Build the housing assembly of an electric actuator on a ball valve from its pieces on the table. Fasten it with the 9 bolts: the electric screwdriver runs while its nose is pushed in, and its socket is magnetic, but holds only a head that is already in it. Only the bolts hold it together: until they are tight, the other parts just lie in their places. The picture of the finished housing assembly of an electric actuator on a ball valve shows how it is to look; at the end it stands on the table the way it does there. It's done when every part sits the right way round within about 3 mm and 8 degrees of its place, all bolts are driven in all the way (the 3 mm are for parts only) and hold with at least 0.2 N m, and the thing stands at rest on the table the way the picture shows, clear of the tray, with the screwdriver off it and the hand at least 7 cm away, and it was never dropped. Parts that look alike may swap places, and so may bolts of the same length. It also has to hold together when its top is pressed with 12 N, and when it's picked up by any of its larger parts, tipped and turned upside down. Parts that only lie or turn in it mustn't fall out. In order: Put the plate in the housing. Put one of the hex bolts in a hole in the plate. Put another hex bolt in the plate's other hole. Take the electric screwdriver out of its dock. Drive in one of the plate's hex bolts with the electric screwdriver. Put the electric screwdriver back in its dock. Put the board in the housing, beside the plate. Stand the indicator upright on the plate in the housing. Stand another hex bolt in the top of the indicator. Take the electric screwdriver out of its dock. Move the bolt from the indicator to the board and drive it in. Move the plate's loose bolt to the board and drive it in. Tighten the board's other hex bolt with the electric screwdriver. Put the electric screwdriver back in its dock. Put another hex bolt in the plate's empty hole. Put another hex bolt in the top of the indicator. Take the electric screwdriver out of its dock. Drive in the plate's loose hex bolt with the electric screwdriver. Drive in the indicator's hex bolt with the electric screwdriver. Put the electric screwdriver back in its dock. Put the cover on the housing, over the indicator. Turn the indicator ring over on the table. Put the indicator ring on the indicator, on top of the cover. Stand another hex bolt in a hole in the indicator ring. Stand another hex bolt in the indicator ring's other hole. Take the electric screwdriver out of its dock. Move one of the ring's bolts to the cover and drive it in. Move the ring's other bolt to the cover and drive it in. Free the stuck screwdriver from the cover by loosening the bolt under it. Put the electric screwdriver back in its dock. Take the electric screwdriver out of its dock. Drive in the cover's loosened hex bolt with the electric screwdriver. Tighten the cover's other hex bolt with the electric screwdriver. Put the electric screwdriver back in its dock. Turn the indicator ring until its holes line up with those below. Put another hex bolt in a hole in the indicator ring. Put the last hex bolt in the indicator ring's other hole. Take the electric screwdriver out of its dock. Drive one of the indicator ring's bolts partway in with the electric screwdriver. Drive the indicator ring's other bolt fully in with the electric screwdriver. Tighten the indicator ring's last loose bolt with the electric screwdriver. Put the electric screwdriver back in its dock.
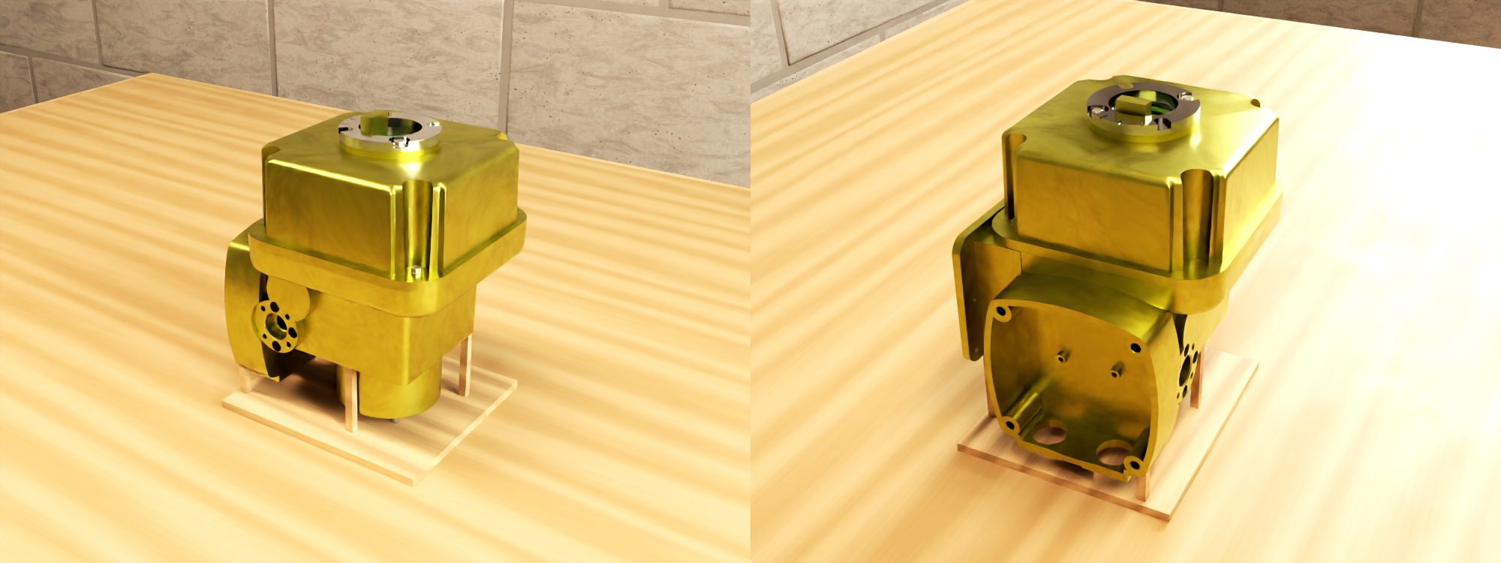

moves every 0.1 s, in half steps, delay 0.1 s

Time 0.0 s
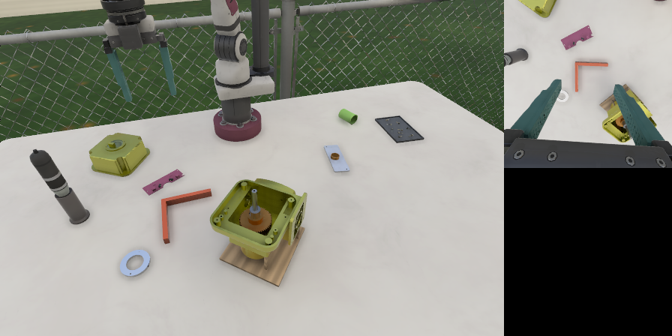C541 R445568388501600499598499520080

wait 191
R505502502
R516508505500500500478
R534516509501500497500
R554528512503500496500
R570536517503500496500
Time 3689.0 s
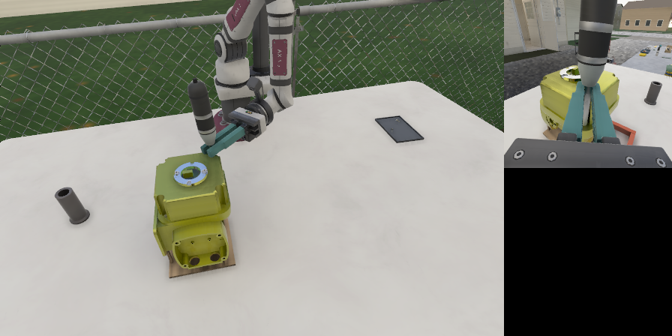C541 R473589367432509427427507568010

hold
hold
R498500501501502502515
R498500501501502502512
hold
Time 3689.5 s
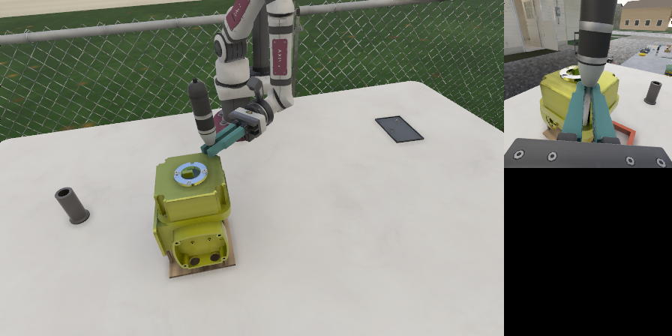C541 R473589367432509427427507568018

R498500501501500502500
R500500500501502502500
R498500501500514500500
R496500502500528500500
R497500504500536500500
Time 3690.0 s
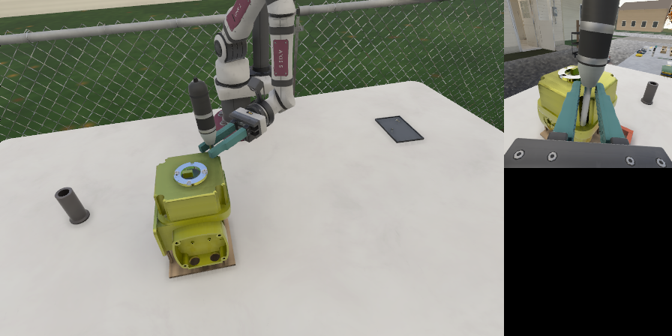C541 R473589367427508432432506573022

R498500505500538500500
R497500506500538500500
R497498506501538502500
R498498505501538502500
R498500505502538499500
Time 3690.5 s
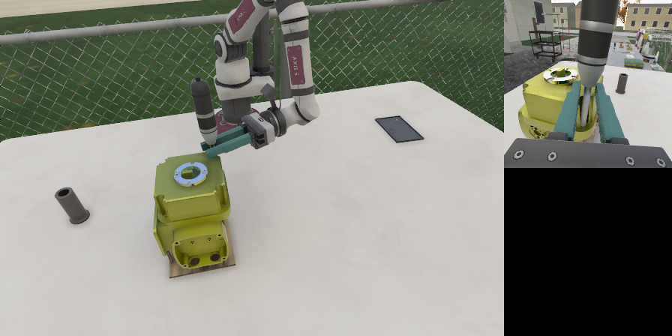C541 R472589369408508461462505592022

R498500505502538499500
R499498507501536502500
R499498507501536502500
R498498505500536500500
R498500505502538499500
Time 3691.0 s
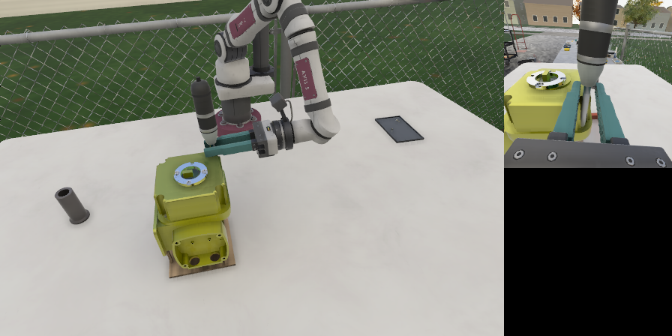C541 R472589370401509495495504600022

R498500505503538501500
R500500504503536501500
R501500506501534502500
R500500504500522500500
hold
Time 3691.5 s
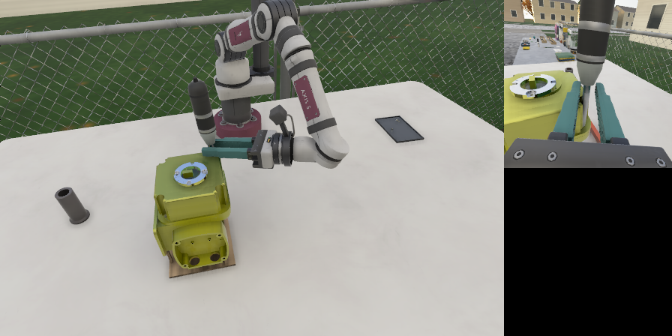C541 R473589372404510528528502596022

hold
R500500500501498502478
hold
R500500500500500500500
R500500500
